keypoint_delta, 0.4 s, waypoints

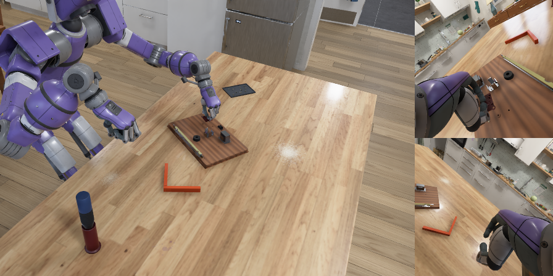R -196 679 830, 0 100 0, 97 0 -25, 5, tips 18 32 106, 18 62 108, 7 43 74, -10 40 66. L 74 904 1293, 3 100 -5, -54 5 84, 0, tips 17 -37 106, 19 -53 108, 7 -45 63, -10 -43 56. Base. Camera 1717, 5 62 79, 100 -8 0

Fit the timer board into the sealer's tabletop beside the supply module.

R500500500496500501505500499t500500500m500500500r500500500 L506522506502499501502499501t500495498i501505498m500500500r500500500 B500500500
